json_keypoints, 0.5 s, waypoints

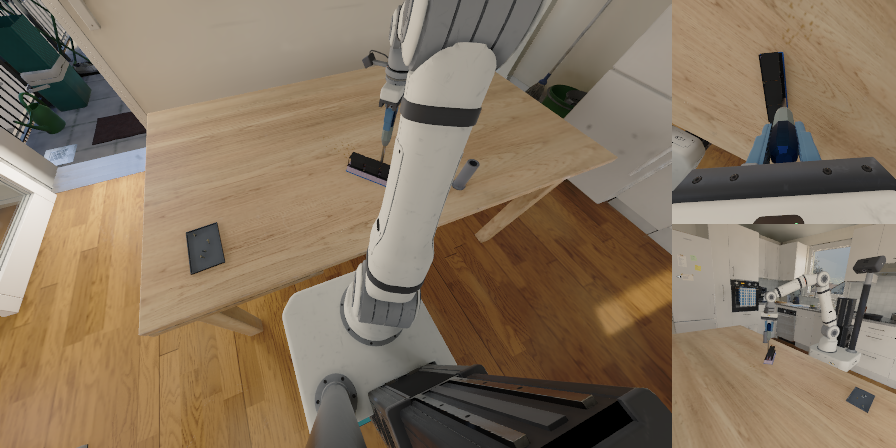R 498 -233 969, -1 -2 -100, 66 -75 0, 29. Base. Camera -13 126 1401, 48 -18 -86, -35 -94 0
{"arm": {"points": [499.5, -231.5, 1089.4, 482.1, -215.0, 969.3, 514.3, -251.7, 969.6]}, "base": [0.0, 0.0, 0.000]}

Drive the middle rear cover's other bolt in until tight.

{"arm": {"points": [497.9, -230.9, 1088.0, 490.9, -225.6, 967.9, 504.1, -240.6, 968.1]}}
